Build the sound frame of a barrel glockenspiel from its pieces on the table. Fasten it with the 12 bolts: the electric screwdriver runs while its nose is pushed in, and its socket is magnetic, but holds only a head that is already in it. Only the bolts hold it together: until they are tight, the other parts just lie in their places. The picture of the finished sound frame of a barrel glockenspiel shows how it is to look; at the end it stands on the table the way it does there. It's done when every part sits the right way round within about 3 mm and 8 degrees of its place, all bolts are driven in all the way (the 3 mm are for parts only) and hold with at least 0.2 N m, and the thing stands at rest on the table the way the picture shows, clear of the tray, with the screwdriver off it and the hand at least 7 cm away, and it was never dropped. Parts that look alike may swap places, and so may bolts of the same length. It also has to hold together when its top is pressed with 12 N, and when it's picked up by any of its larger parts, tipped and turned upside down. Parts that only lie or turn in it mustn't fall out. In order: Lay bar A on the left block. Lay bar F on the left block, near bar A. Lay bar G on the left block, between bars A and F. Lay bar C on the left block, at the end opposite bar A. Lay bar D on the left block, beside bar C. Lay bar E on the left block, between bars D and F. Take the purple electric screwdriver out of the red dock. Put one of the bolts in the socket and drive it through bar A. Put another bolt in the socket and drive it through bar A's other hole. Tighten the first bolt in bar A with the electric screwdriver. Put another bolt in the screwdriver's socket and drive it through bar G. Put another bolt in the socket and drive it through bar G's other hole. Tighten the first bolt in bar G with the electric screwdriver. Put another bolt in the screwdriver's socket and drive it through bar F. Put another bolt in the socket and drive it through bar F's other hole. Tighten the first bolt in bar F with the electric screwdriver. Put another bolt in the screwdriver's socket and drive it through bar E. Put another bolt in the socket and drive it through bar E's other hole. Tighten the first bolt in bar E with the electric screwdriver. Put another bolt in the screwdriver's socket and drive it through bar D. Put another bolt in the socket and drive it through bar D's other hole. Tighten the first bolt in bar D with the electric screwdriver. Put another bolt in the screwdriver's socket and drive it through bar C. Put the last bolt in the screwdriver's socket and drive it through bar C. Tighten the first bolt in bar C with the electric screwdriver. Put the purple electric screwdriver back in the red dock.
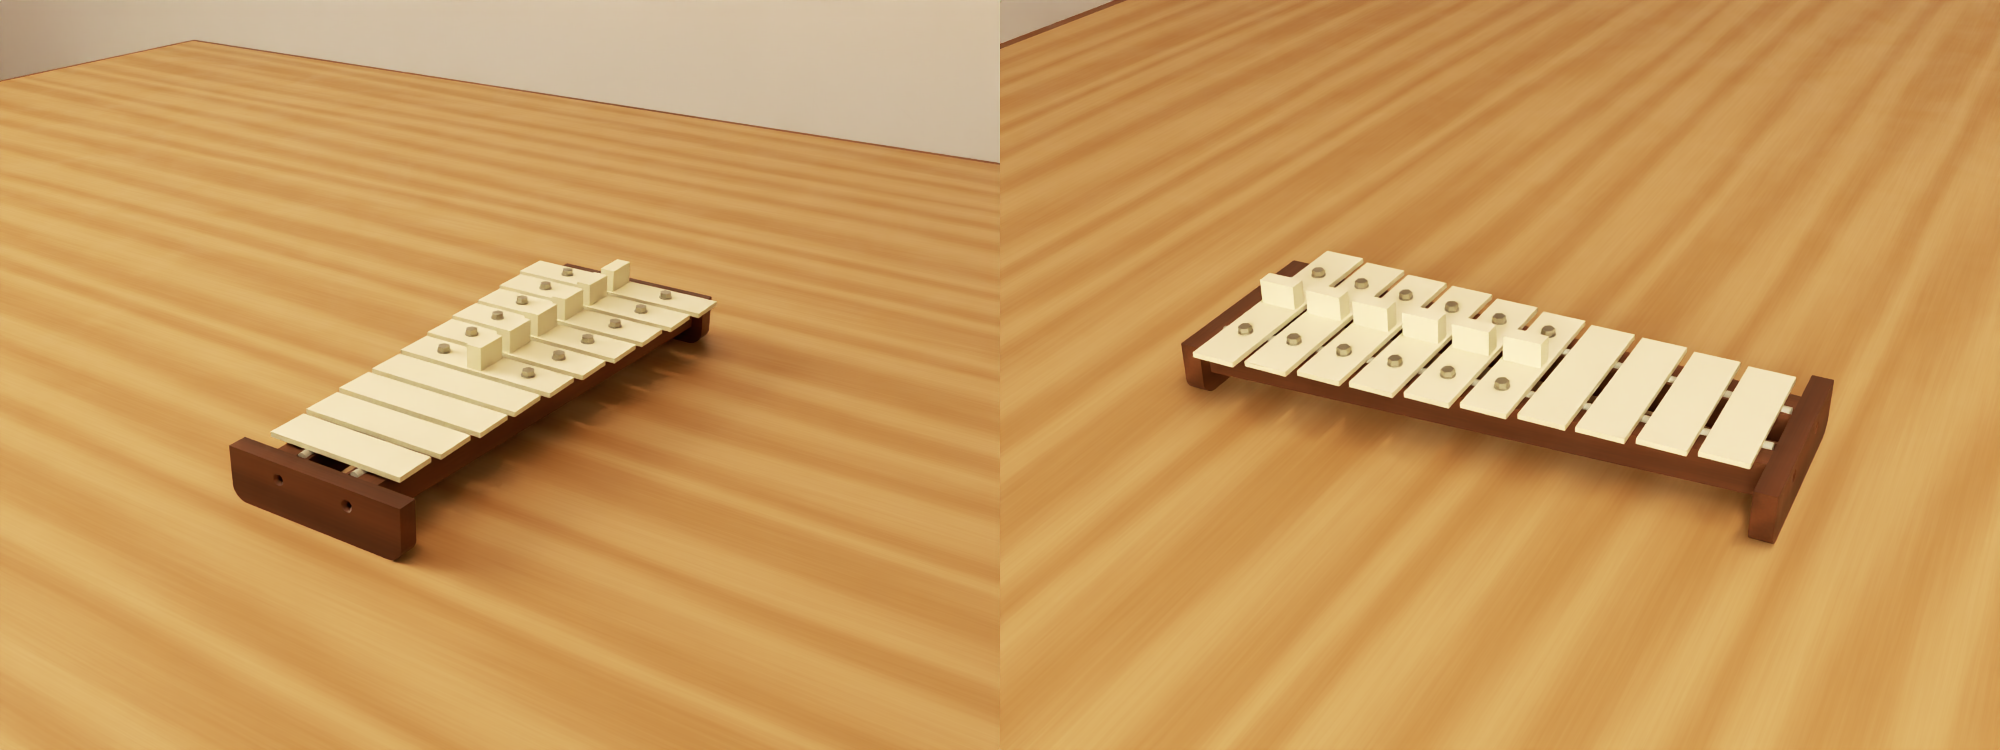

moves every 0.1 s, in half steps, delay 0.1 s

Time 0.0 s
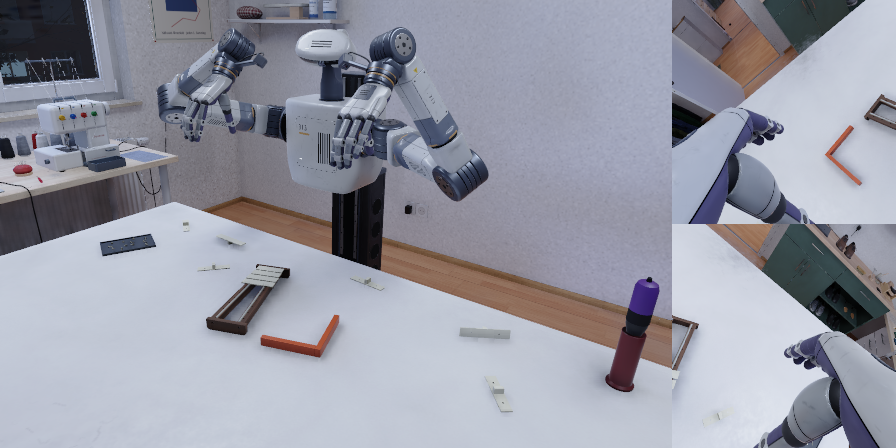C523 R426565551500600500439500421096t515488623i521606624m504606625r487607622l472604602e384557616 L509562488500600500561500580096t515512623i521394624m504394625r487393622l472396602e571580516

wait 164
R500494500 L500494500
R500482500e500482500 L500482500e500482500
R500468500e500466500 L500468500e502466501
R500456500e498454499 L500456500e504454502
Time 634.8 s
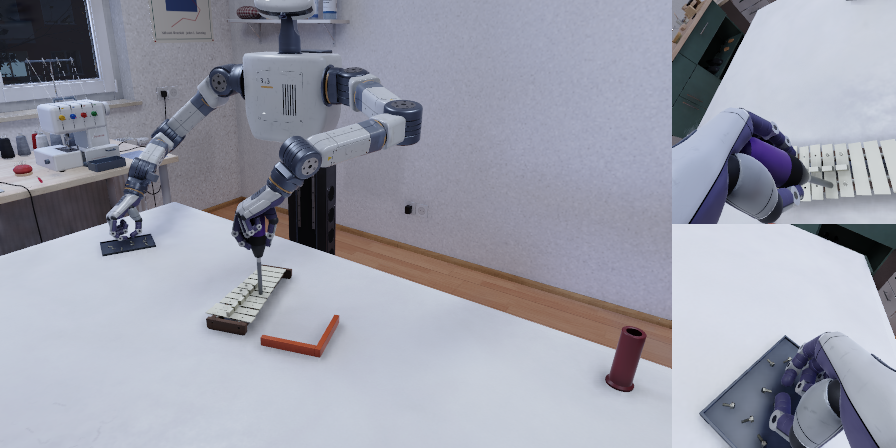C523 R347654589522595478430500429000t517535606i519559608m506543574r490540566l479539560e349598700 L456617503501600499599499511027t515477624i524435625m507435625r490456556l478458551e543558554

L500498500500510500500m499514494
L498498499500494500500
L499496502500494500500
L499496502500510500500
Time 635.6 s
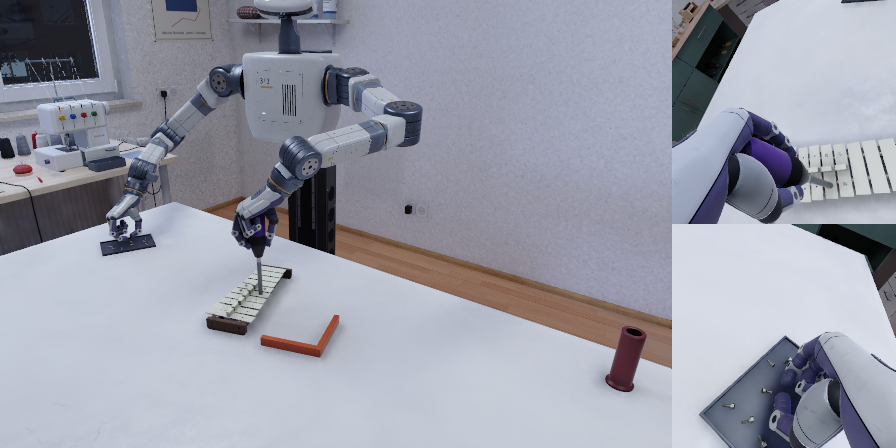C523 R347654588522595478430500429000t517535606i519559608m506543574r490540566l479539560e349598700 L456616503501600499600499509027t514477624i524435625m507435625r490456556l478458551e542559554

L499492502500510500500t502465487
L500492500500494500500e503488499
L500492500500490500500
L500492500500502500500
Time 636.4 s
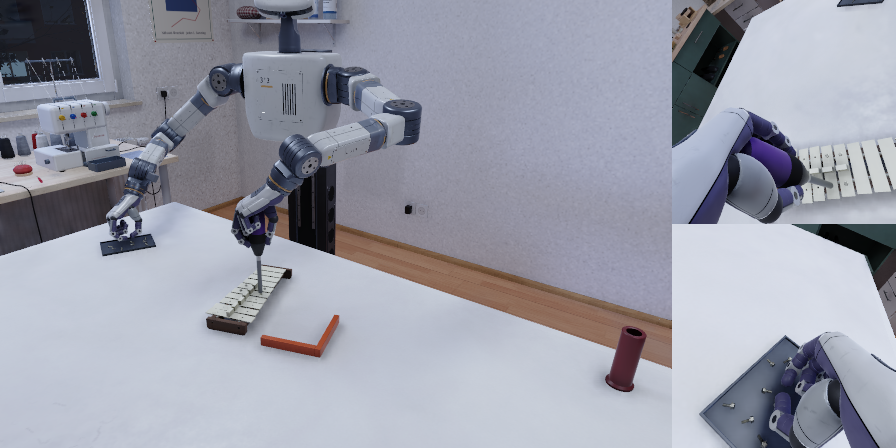C523 R347654588522595478430500429000t517535606i519559608m506543574r490540566l479539560e349598700 L456616503501600499600499505027t514477624i524435625m507435625r490456556l478458551e542558554

hold
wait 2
Lt503465487
hold
hold
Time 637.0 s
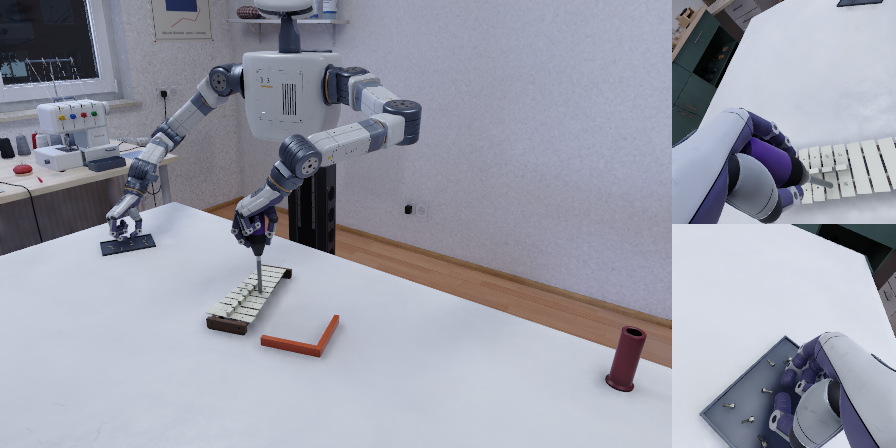C523 R347654588522595478430500429000t517535606i519559608m506543574r490540566l479539560e349598700 L456616503501600499600499505027t515477624i524435625m507435625r490456556l478458551e542558554

hold
hold
hold
hold
hold
hold
hold
hold
hold
hold
hold
hold
Li498514495
hold
hold
hold
hold
hold
hold
hold
hold
hold
hold
hold
hold
Lt503465487
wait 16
Lt503465487
hold
hold
hold
Lm498514494
hold
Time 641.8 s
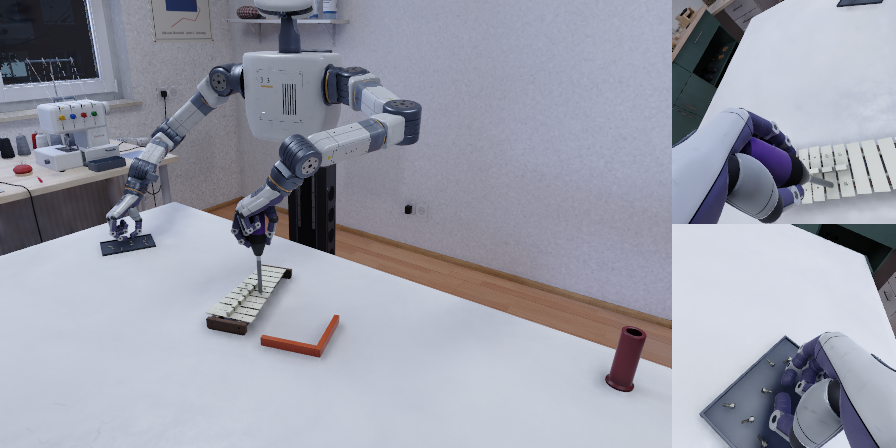C523 R347654588522595478430500429000t517535606i519559608m506543574r490540566l479539560e349598700 L456615503501600499600499505027t515477624i524435625m507435625r490456556l478458551e542558554

hold
Lm500514494
hold
hold
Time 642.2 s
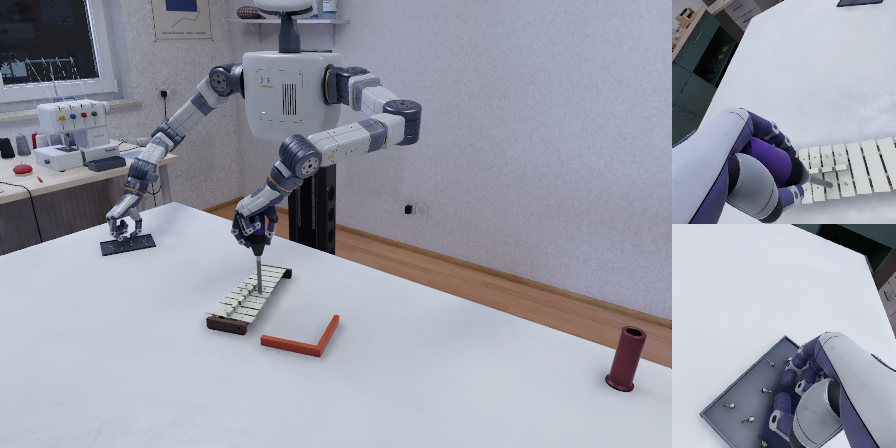C523 R347654588522595478430500429000t517535606i519559608m506543574r490540566l479539560e349598700 L456615503501600499600499505027t515477624i524435625m505435625r490456556l478458551e542558554

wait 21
Lt502465486
R500500500
R503502497
R507504494t500499500i499501500
R508506491
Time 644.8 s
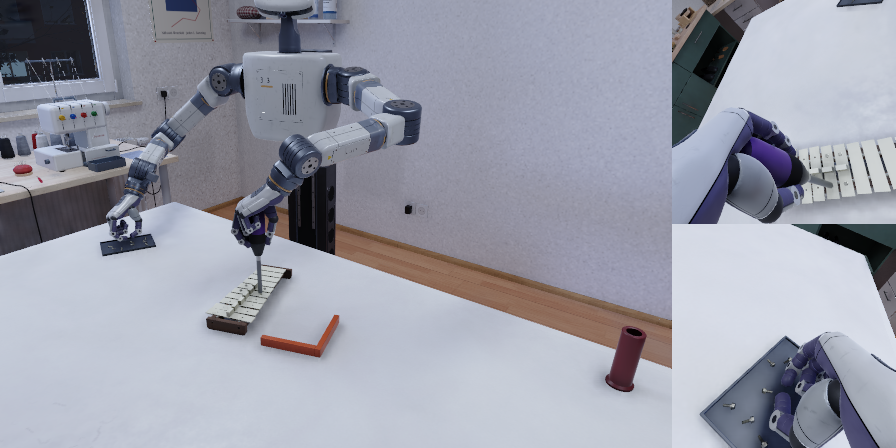C523 R347655588522595478430500429000t517535606i519559608m506543574r490540566l479539560e350599699 L456615503501600499600499505027t515477624i524435625m506435625r490456556l478458551e542558554

R508508491
R508512492t500499500i500501500
R504512495
R503512499
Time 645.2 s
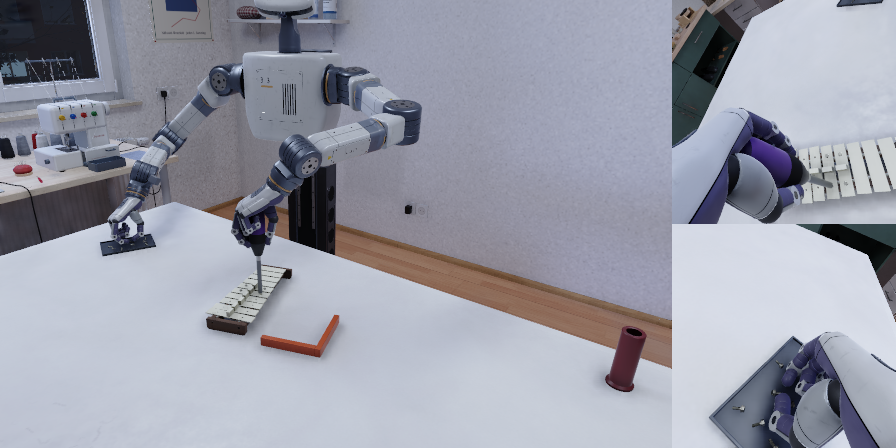C523 R349657586522595478430500429002t517534606i518560608m506543574r490540566l479539560e351601697 L456616503501600499600499505027t515477624i524435625m506435625r490456556l478458551e542558554

R499510502
R499508502
hold
R502502501
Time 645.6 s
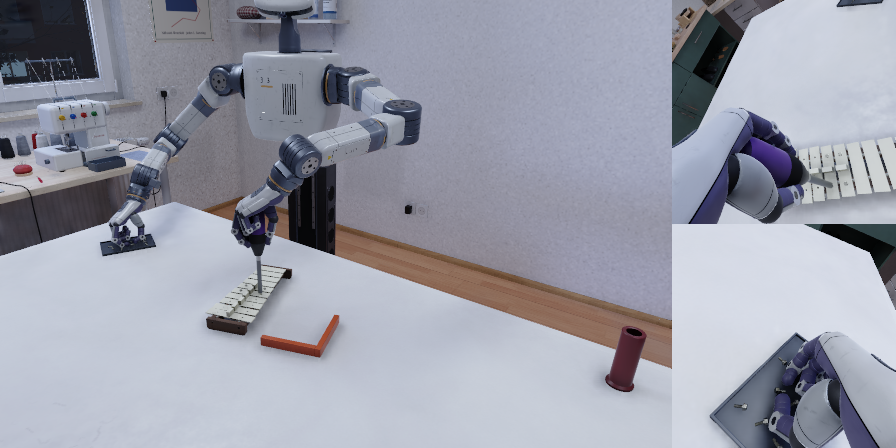C523 R349659586522595478430500429003t517534606i518560608m506543574r490540566l479539560e352602697 L456615503501600499600499505027t515477624i524435625m506435625r490456556l478458551e542558554

hold
hold
Lt502465487
hold
hold
Rt501499501
hold
hold
Rt500499501
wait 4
Rt499504501i500495501
Ri500495500
Rt500504500
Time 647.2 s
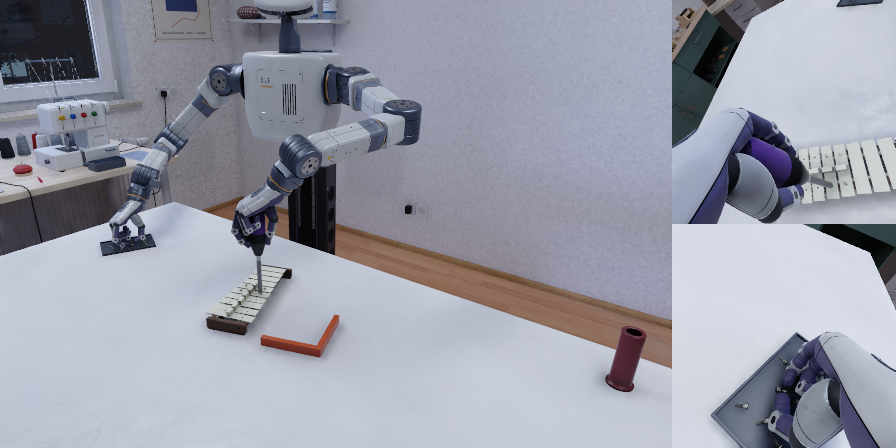C523 R349658586522595478430500429000t518537607i518557608m506543574r490540566l479539560e352602697 L456615503501600499600499505027t515477624i524435625m506435625r490456556l478458551e542558554

Ri501494500
Rt500501500i501495500
Rt500501500
Rt500500499i500498499
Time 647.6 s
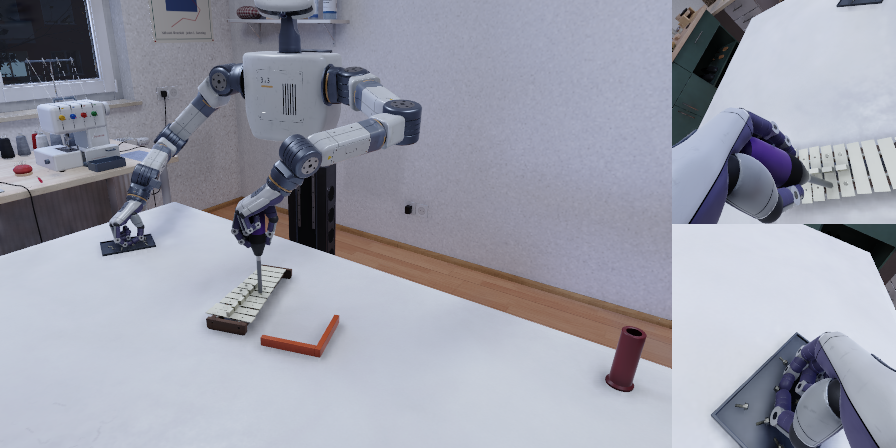C523 R349659586522595478430500429000t518539606i519552608m506543574r490540566l479539560e352602697 L456615503501600499600499505027t515477624i524435625m506435625r490456556l478458551e542558554

Rt500501499i500498498m500500498r500500497l500501498e516520503
Ri500497498m500500497l501500497
Rm500500497r500500497
Rm500500497r500500497l500500498
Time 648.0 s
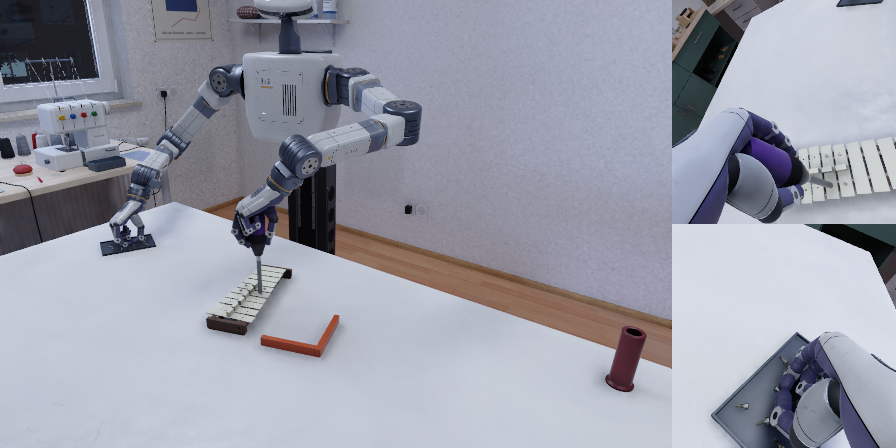C523 R349659586522595478430500429000t518538606i519551608m506543572r490540563l479539557e354605698 L456615503501600499600499505027t515477624i524435625m506435625r490456556l478458551e542558554

Rm500500497r500501498l500501498
R500498500r500501498 Lt501465486
R500496500m500501498
R498494499
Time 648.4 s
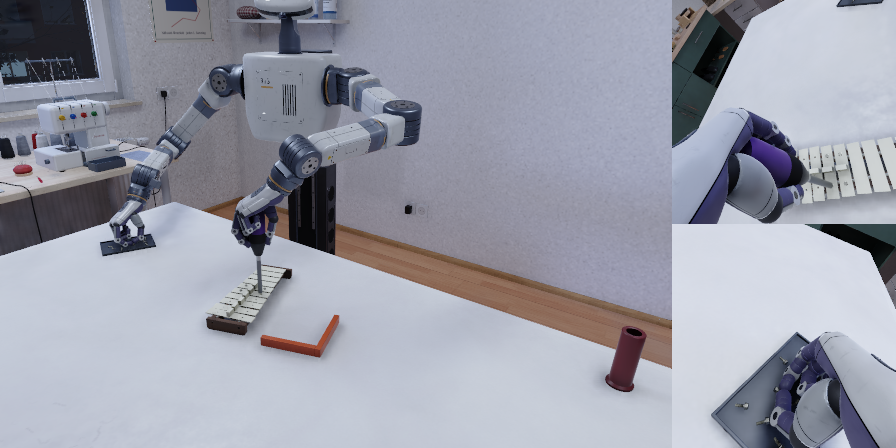C523 R349658586522595478430500429000t518538606i519551608m506543569r490541561l479540555e354604698 L456615503501600499600499505027t514477624i524435625m506435625r490456556l478458551e542558554

R498492499 Lt502465487
hold
hold
hold
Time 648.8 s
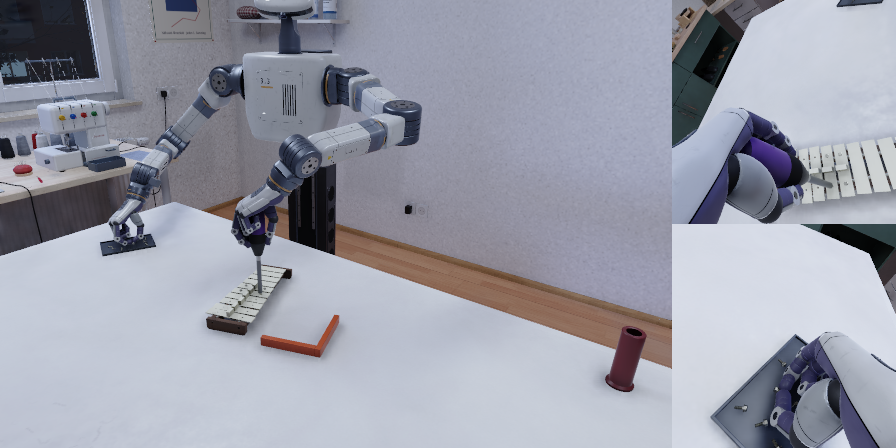C523 R349657586522595478430500429000t518538606i519551608m506544568r490541561l479540555e353604698 L456615503501600499600499505027t514477624i524435625m506435625r490456556l478458551e542558554

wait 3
Rt500503499
Rt500505497i501495497m500500498r500501498l500501498
Rt500506497m500500497r500500497
Rr500501497 Li498515495
Rm500500497r500501497l500501498
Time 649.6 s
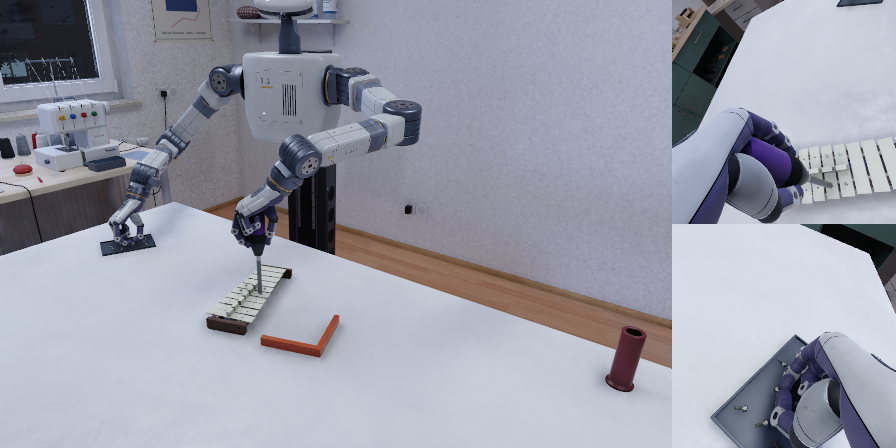C523 R349657586522595478430500429000t518539606i519551608m506544565r490542558l479541553e353604698 L456615503501600499600499505027t514477624i524435625m506435625r490456556l478458551e542558554

Rm500501498
Ri501494497m500501498l500501498
hold
Li497515495
Rr499501499
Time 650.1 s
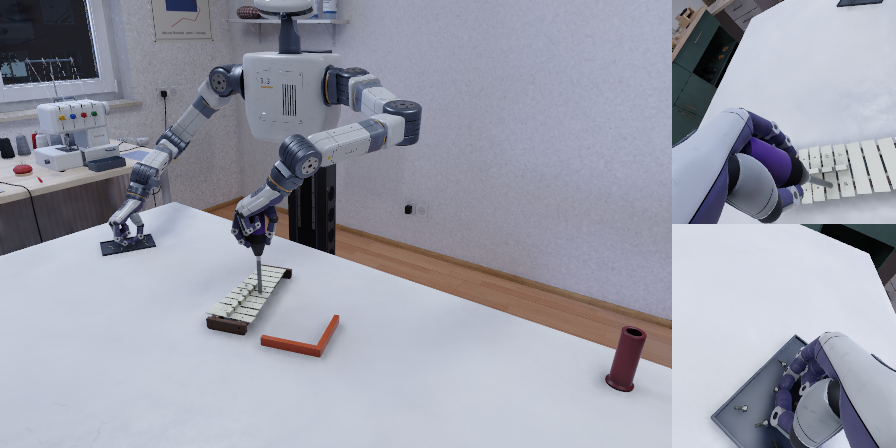C523 R349657586522595478430500429000t518539606i519551608m506545563r490542557l478542551e353604698 L456615503501600499600499505027t514477624i524435625m506435625r490456556l478458551e542558554

hold
hold
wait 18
R502490501499500497500t501511494i502490493m500499501r500499501l500499501 L499492502
R504476500499498497500t503517489i504485488 L496484505
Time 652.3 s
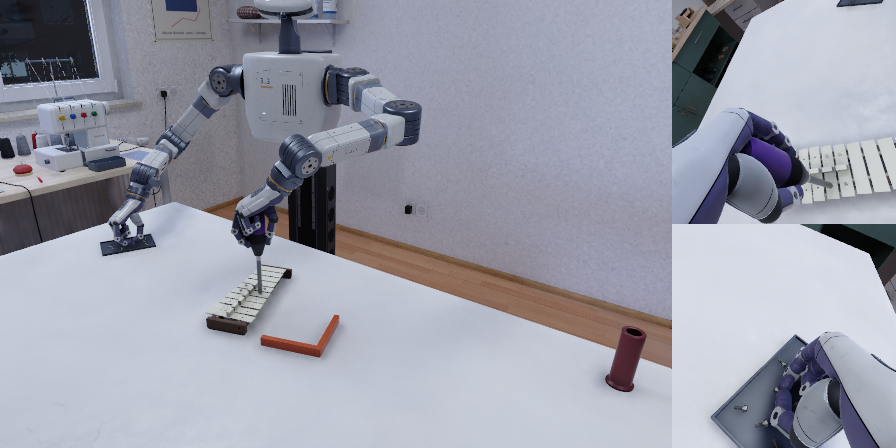C523 R349657586523595478430500429000t518539606i519551608m506545563r489543556l478542551e353604698 L456615503501600499600499505027t514477624i524435625m506435625r490456556l478458551e542558554

R508466497494494493500t503518488i504483487 L491474511
R514460493486490487500t503519488i504482486m500501500r500501499l501500500 L488468519500498500500
R522460490482488481500m500501499 L483464528
R530460487481486479500l501501499 L480462535
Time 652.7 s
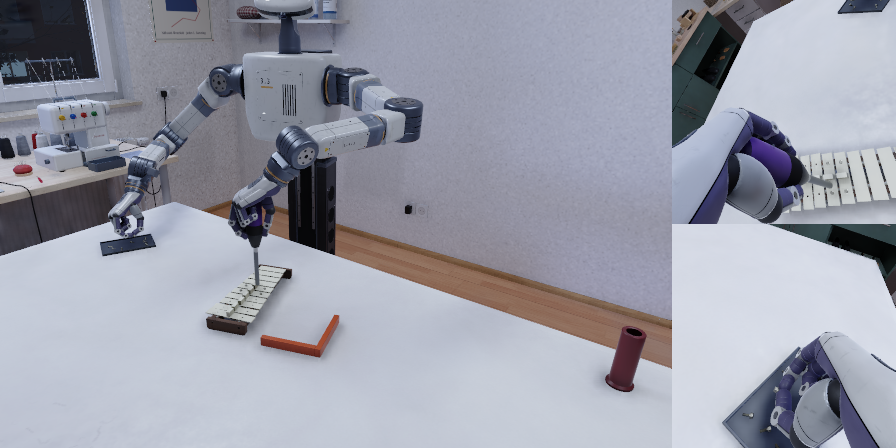C523 R353649584532590472434500425000t518539606i519551608m507545563r490543556l478541552e350599700 L453609507501600499600499506027t514477624i524435625m506435625r490456556l478458551e543556554

R533464484480484476500 L476464540500498500500e504476500
R538468482481484474500 L474464539
R542472479481484474500 L472466538
R546476479483482473500 L474470539t503465486
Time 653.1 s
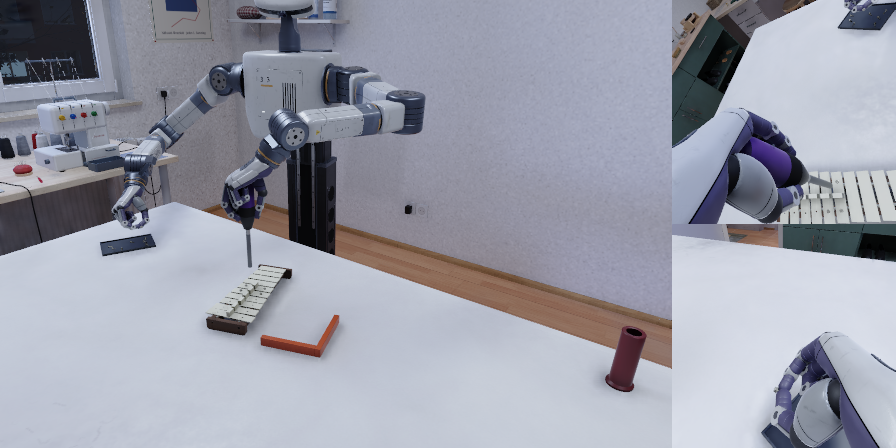C523 R362641580552578465444500417000t518539606i519551608m507545563r490543556l478542551e347595700 L448602515501600499600499507027t514477624i524435625m506435625r490456556l478458551e543551554

R547474477483484473500 L473468541500498500500
R551474474483484473500 L473468541
R553476473484484471500 L473466543e493476497
R554480471484484471500 L473466541
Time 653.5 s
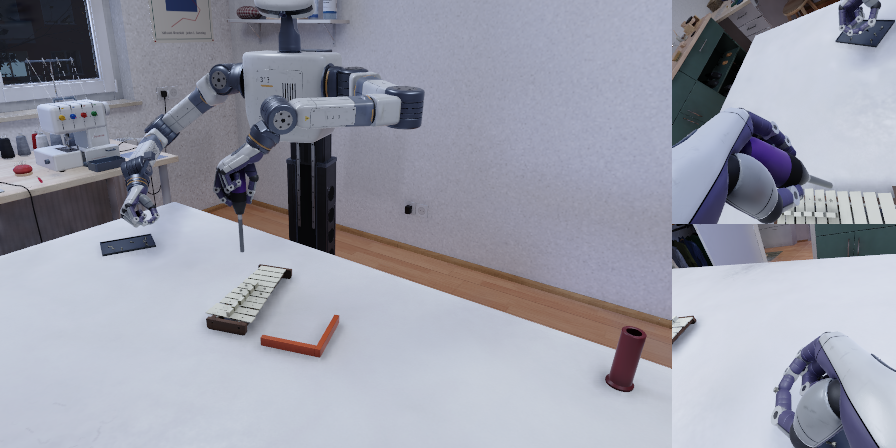C523 R373635574570562465455500411000t518539606i519551608m507545563r490543556l478542551e345595695 L442596524501600499600499508027t515477624i524435625m506435625r490456556l478458551e542547553

R556482472487484470500 L476468540502498501500
R557480470487482470500 L473468541
R559482471487482470500 L475472542500498500500
R560484474489484471500 L474474543
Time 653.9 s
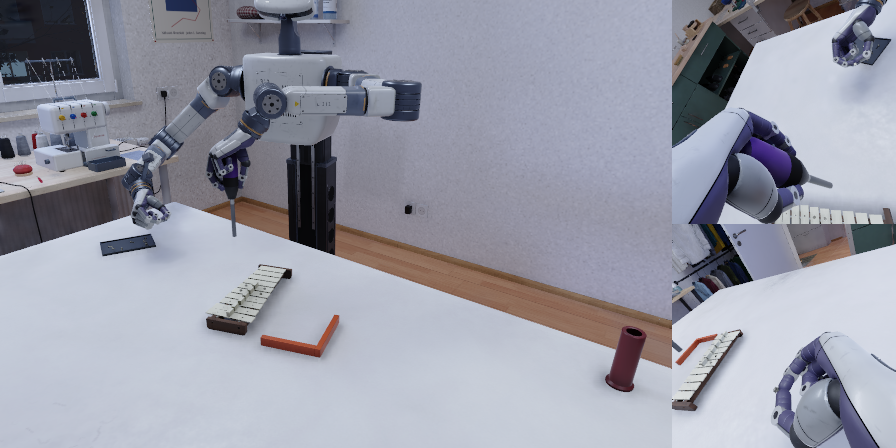C523 R386631568586541470467500406000t518539606i519551608m507545563r490543556l478542551e352606688 L436590532501600499600499509027t515477624i524435625m506435625r490456556l478458551e539544552

R560486474491484470500 L475474542
R560488472491484470500 L473472541500498500500
R560488474491484470500 L473474541
R560488474493484471500 L473474543e477476497
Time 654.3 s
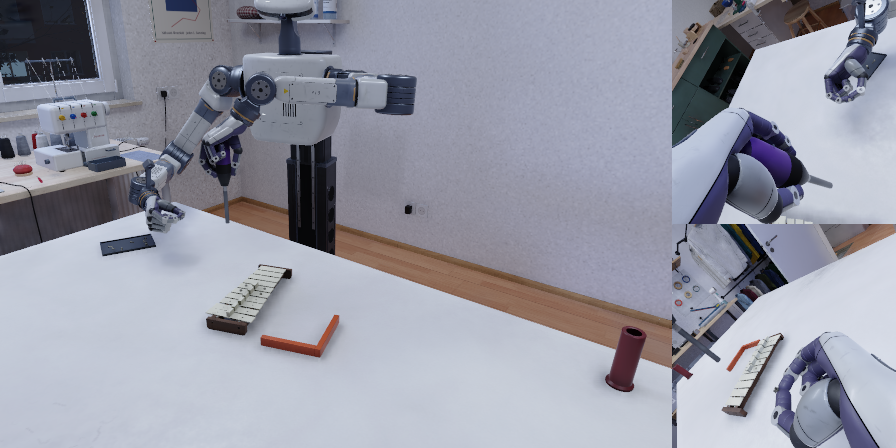C523 R400627563596519479478500402000t518539606i519551608m507545563r490543556l478542551e363616679 L431584541501600499599499511027t515477624i524435625m506435625r490456556l478458551e536540552

R559490476494484469500 L473474543500498500500
R562490477494484469500 L470474544
R559490480497486472500 L472478540
R552490481498488475500 L476480535500498500500
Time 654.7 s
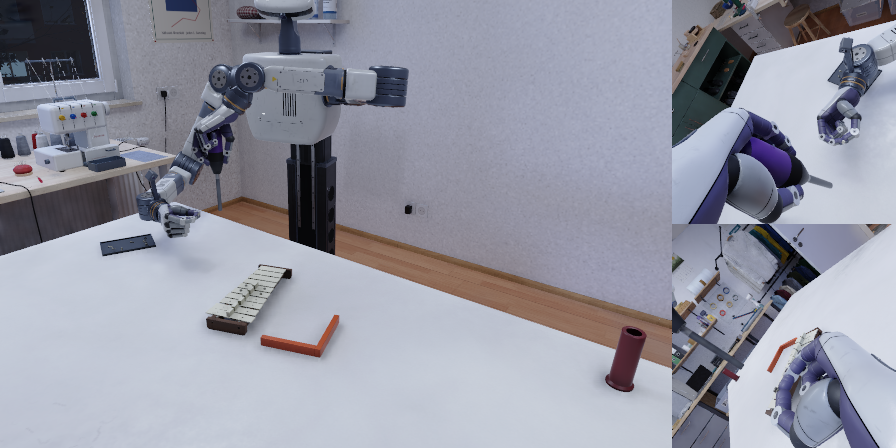C523 R413624559599496490490500401000t518539606i519551608m507545563r490543556l478542551e373622669 L424580550501600499599499512027t515477624i524435625m506435625r490456556l478458551e530536551

R541494487498490479500 L481484529m500514494
R532496492498492484500 L485488524
R524496495500494489500 L489492519
R521496498501496494500 L494496515
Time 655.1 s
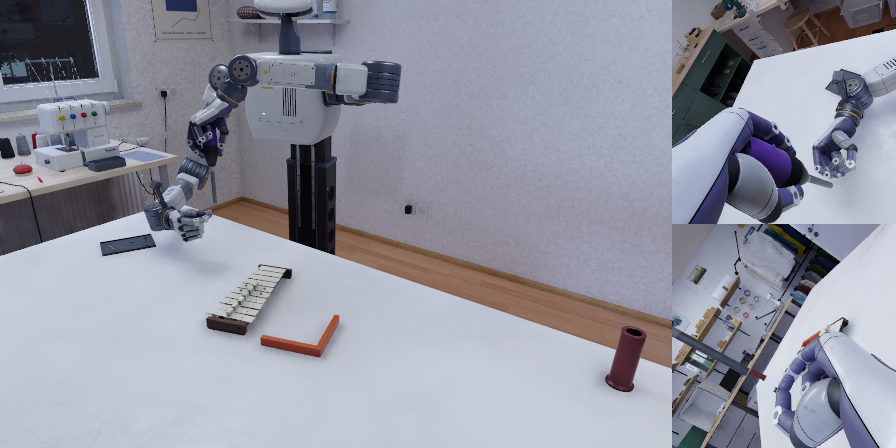C523 R420622557599484496496500400000t518539606i519551608m507545563r490543556l478542551e380624664 L421577556501600499599499512027t515477624i524435625m506435625r490456556l478458551e526534551

R513498499 L497498507
R509498500 L498500504500498500500
hold
hold
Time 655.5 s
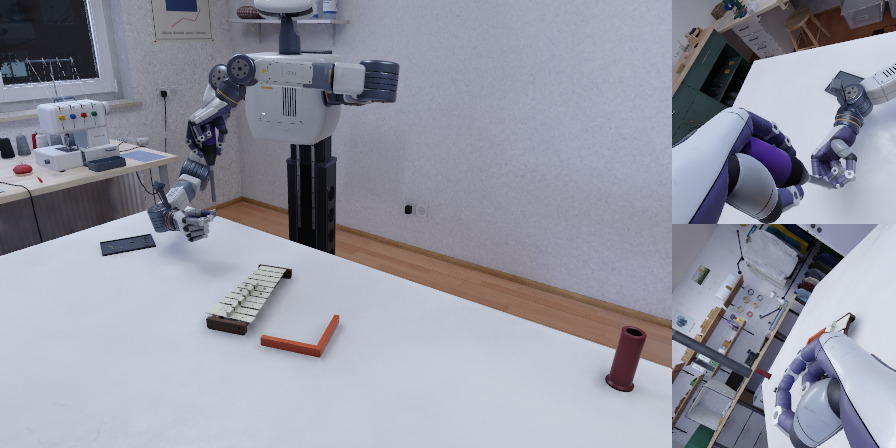C523 R422622556598483497497500400000t518539606i519551608m507545563r490543556l478542551e381625664 L420578557501600499599499513027t515477624i524435625m506435625r490456556l478458551e526534551

R500500500
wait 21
Lt503465487
hold
hold
hold
hold
hold
hold
hold
hold
hold
hold
hold
hold
hold
hold
hold
Lt504465486
hold
hold
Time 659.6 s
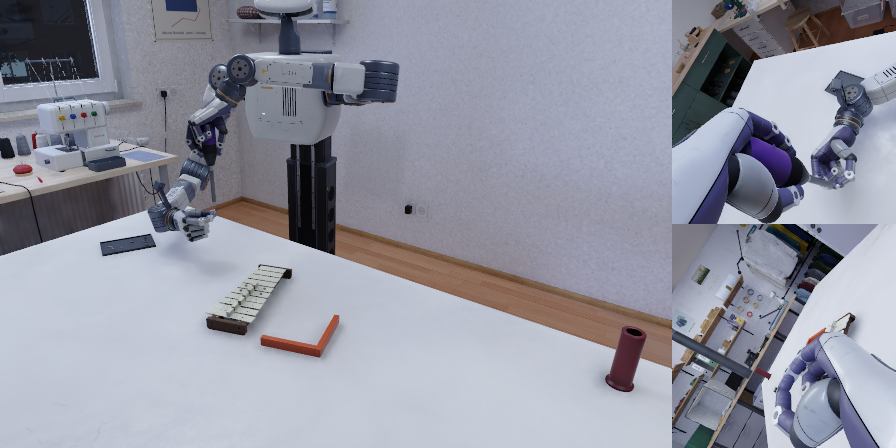C523 R422622556598483497497500400000t518539606i519551608m507545563r490543556l478542551e381625663 L420578556501600499599499513027t515477624i524435625m506435625r490456556l478458551e526534551

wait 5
Lt503465486
hold
L499502502
L499510502
L500518504
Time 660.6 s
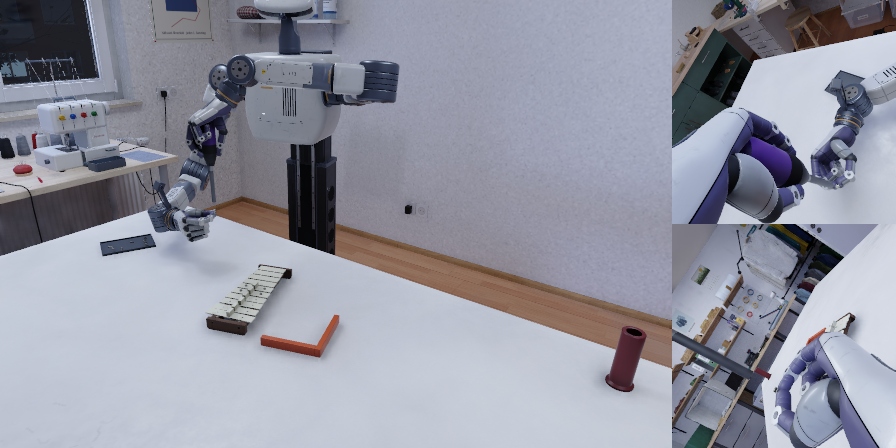C523 R422622556598483497497500400000t518539606i519551608m507545563r490543556l478542551e381625663 L420579557501600499599499513027t515477624i524435625m506435625r490456556l478458551e526534550

L500522504
L501522503
L500516500e503502499
L500510500
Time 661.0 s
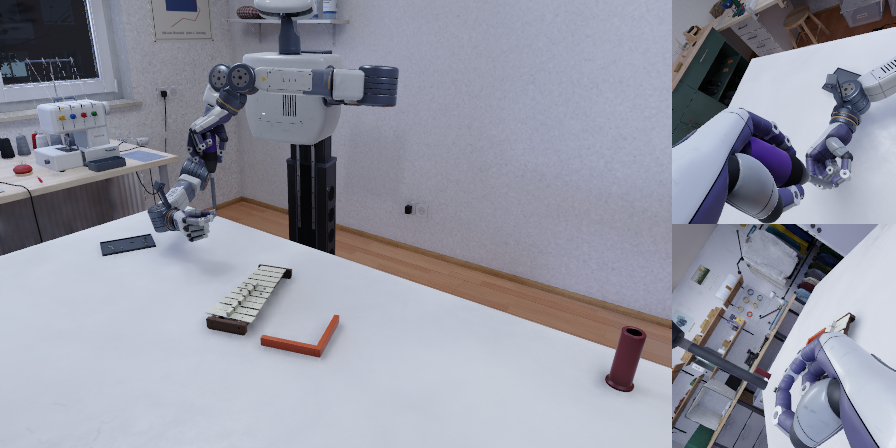C523 R422622556598483497497500400000t518539606i519551608m507545563r490543556l478542551e381624663 L420584557501600499599499513027t515477624i524435625m506435625r490456556l478458551e526536550

L499504502
hold
Lt502465486
hold
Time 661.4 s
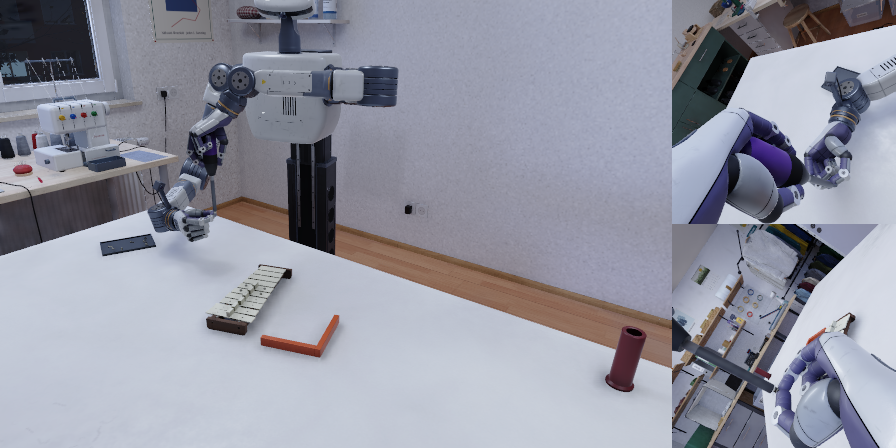C523 R422622556598483497497500400000t518539606i519551608m507545563r490543556l478542551e381624663 L420584557501600499599499513027t515477624i524435625m506435625r490456556l478458551e526536550

hold
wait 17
L502500501
hold
L501500498
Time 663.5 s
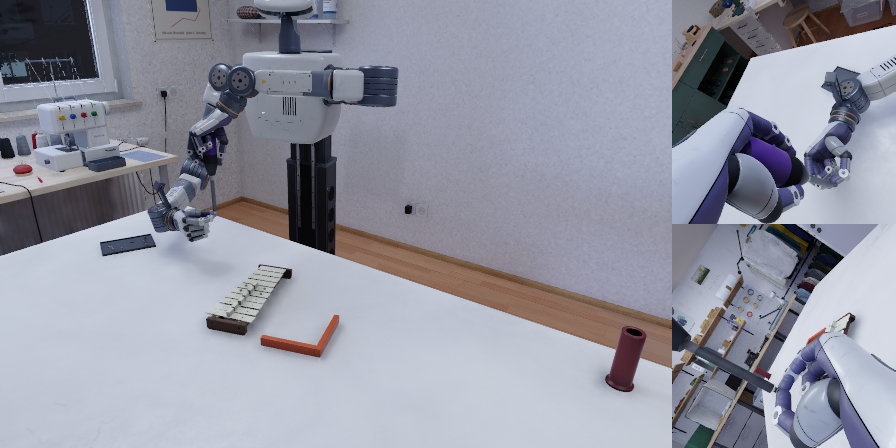C523 R422622556598483497497500400000t518539606i519551608m507545563r490543556l478542551e381624663 L420585557501600499599499513027t515477624i524435625m506435625r490456556l478458551e526537550

L501500498
L500502500
hold
L499500502
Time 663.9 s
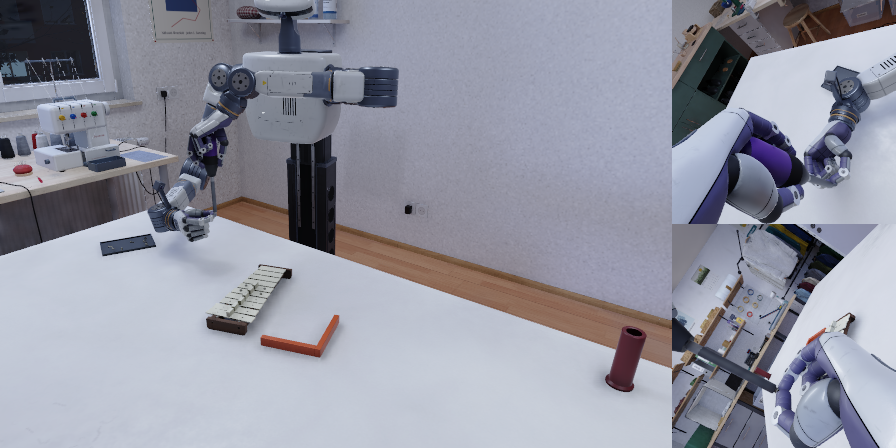C523 R422622556598483497497500400000t518539606i519551608m507545563r490543556l478542551e381624663 L420585557501600499599499513027t515477624i524435625m506435625r490456556l478458551e526537550

hold
hold
L500498500
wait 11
Ri504482485
hold
hold
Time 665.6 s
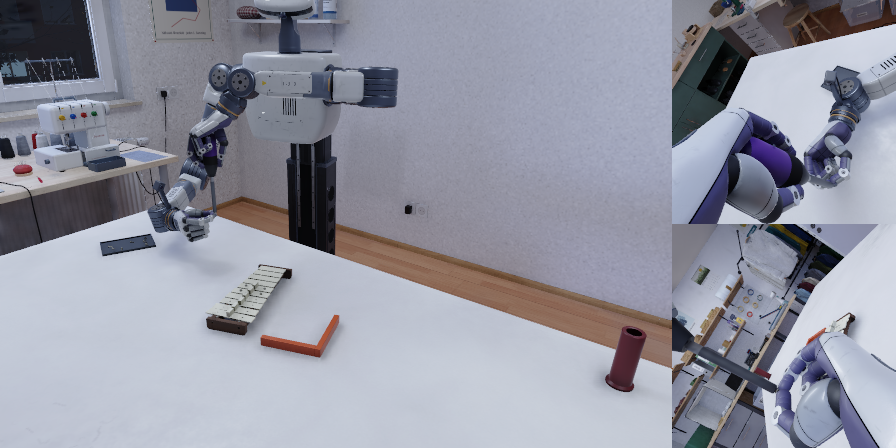C523 R422622556598483497497500400000t518539606i519551608m507545563r490543556l478542551e381624663 L420585557501600499599499513027t515477624i524435625m506435625r490456556l478458551e526537550

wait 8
L503500499
hold
L502500501
L501500503
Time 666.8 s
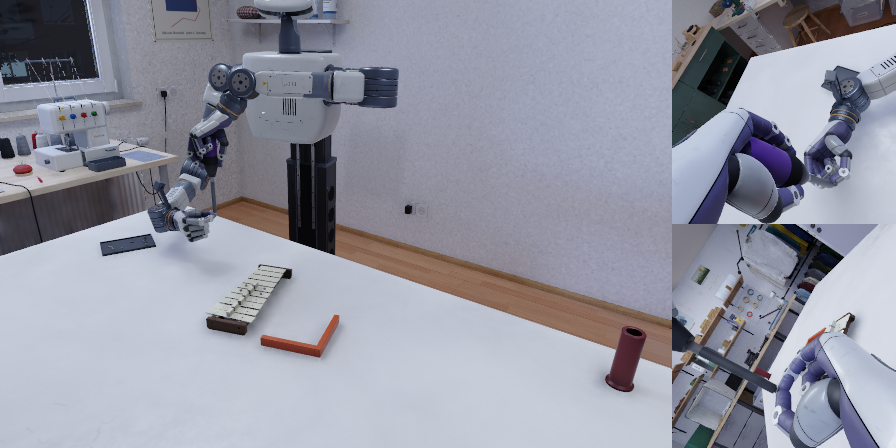C523 R422622556598483497497500400000t518539606i519551608m507545563r490543556l478542551e381624663 L420585557501600499599499513027t515477624i524435625m506435625r490456556l478458551e526537550

L500500504500498500500
L498500504500494500500
L497498501500492500500
L496500498500488500500
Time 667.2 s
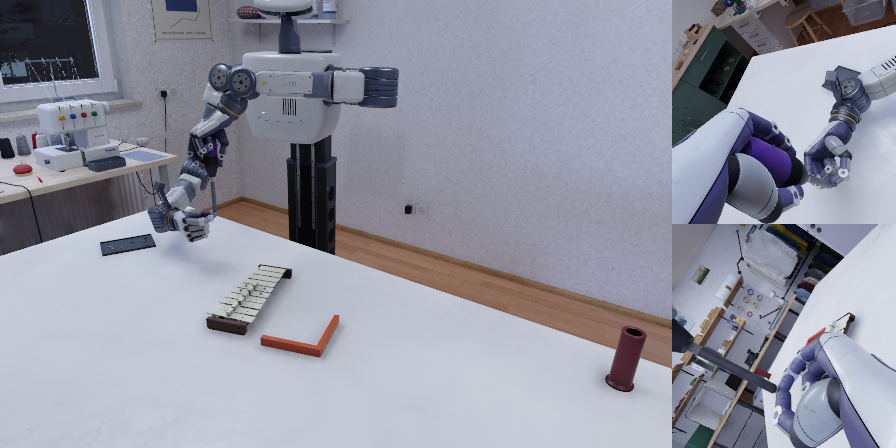C523 R422622556598483497497500400000t518539606i519551608m507545563r490543556l478542551e381624663 L420585557501600499599499516027t515477624i524435625m506435625r490456556l478458551e526537550

L497500497500484500500
L500500496500480500500
L502498496500476500500
L503498499500472500500
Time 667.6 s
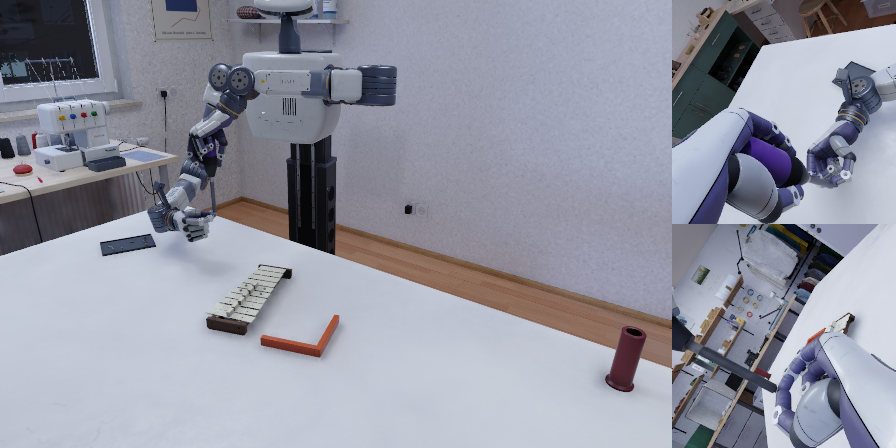C523 R422622556598483497497500400000t518539606i519551608m507545563r490543556l478542551e381624663 L420585556501600500596499529027t515477624i524435625m507435625r490456556l478458551e525536550

L502498501497466501500
L501498503497464501500
L499500502500466500500
L500500500500470500500
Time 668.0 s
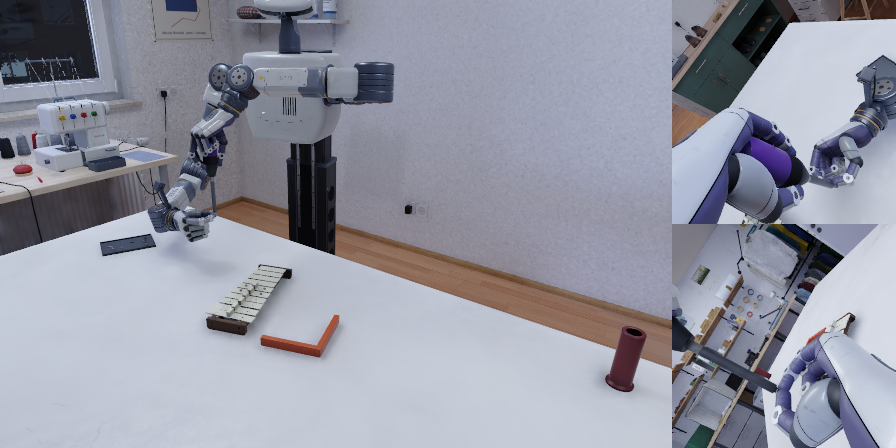C523 R422622556598483497497500400000t518539606i519551608m507545563r490543556l478542551e381624663 L420585557501600500586499551027t515477624i524435625m506435625r490456556l478458551e522534550

L500500500498474499500e482488501
L500500500498480499500
L500500500500488500500
hold
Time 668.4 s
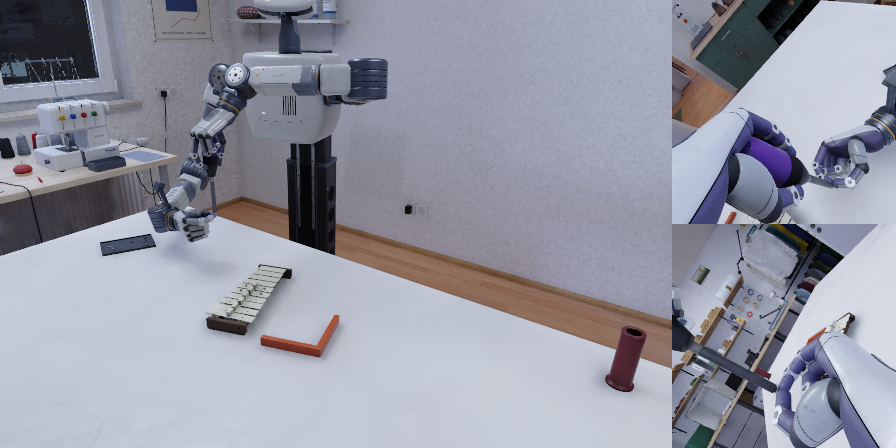C523 R422622556598483497497500400000t518539606i519551608m507545563r490543556l478542551e381624663 L420585557501600500576499565027t515477624i524435625m507435625r490456556l478458551e519532550

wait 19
Lt503465487
hold
hold
L502500501
L501500503
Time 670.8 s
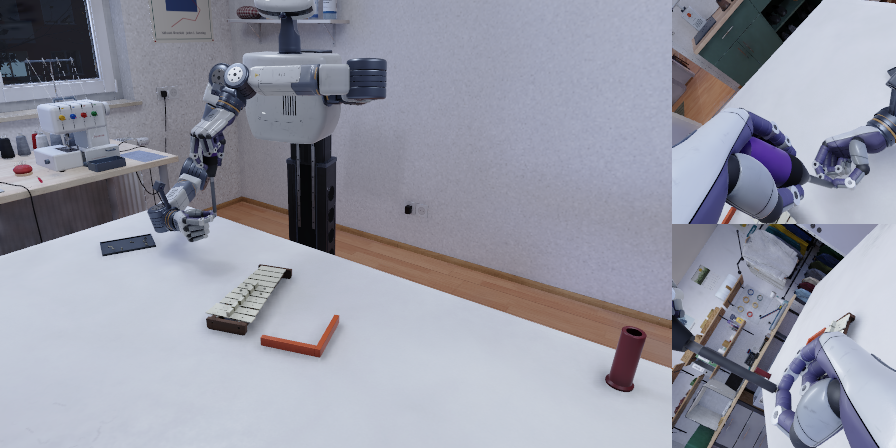C523 R422622556598483497497500400000t518539606i519551608m507545563r490543556l478542551e381624663 L420585557501600500575499566027t515477624i524435625m507435625r490456556l478458551e519532550

hold
L498500504500496500500
L497500503500490500500
L496500500500488500500
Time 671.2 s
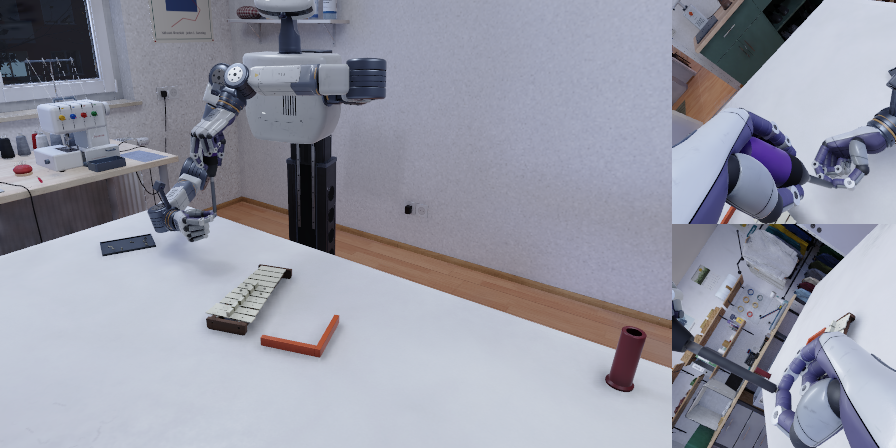C523 R422622556598483497497500400000t518539606i519551608m507545563r490543556l478542551e381624663 L420585557501600500573499569027t515477624i524435625m506435625r490456556l478458551e518532550

L496500498500486500500
L501500498500482500500
L503498499500476500500
L503498499500472500500e479490502
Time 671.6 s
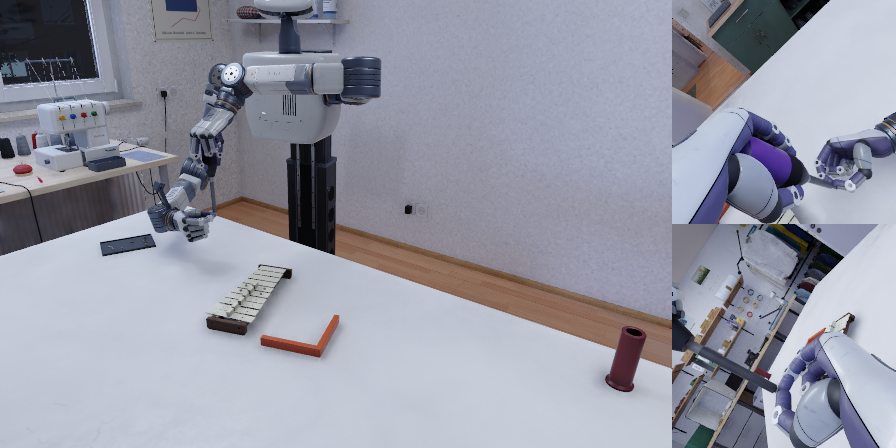C523 R422622556598483497497500400000t518539606i519551608m507545563r490543556l478542551e381624663 L420585557502600500563499578027t515477624i524435625m506435625r490456556l478458551e515532550

L502500501500468500500
L502500501498466499500
L500498500498464499500
L500498500500468500500
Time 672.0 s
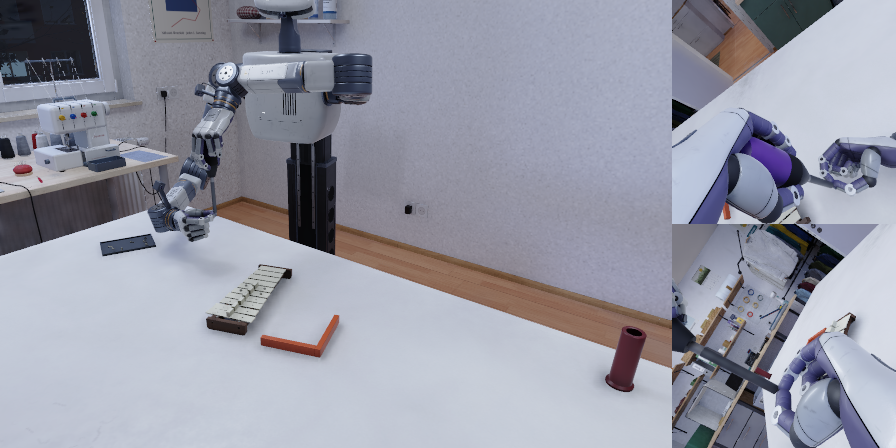C523 R422622556598483497497500400000t518539606i519551608m507545563r490543556l478542551e381624663 L420585557502600500541499591027t515477624i524435625m506435625r490456556l478458551e509530551

Rt503518488 L500498500500472500500
L501498498500478500500e481492505
L500498500500486500500
hold
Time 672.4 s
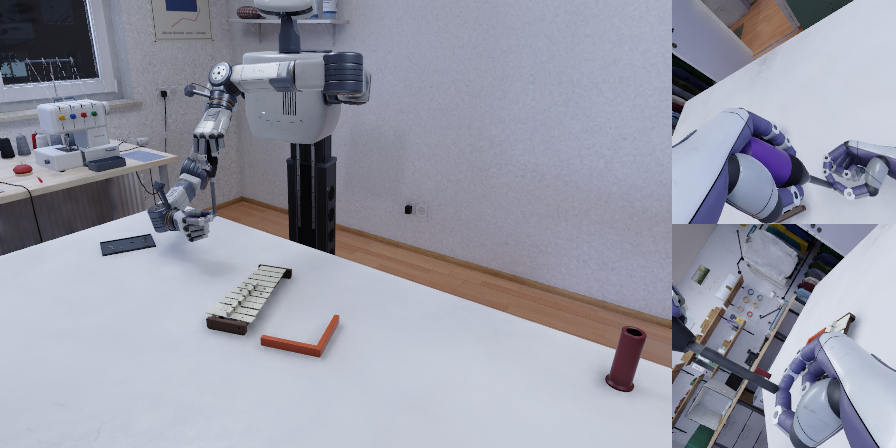C523 R422622556598483497497500400000t518539606i519551608m507545563r490543556l478542551e381624663 L420586556501600501526499597027t515477624i524435625m506435625r490456556l478458551e505529552

hold
hold
hold
hold
